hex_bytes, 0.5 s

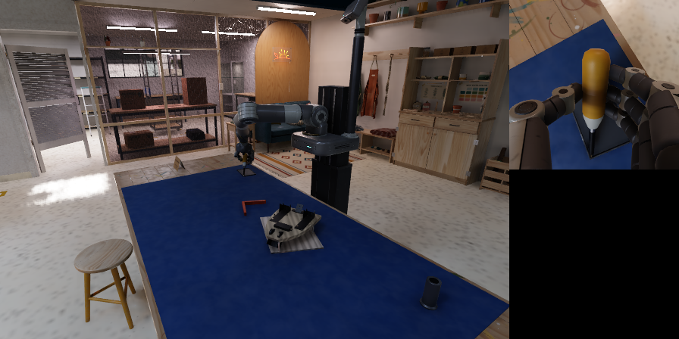R -83 601 1948, 0 84 54, 100 3 -5, 28, tips 0 -26 175, 30 25 178, 0 25 178, -30 26 177. Base. Camera 690, -1 33 94, 100 2 0

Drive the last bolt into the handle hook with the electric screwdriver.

80D7E67D54CD8007FBE9E800800800800800800800800800800800800800800800
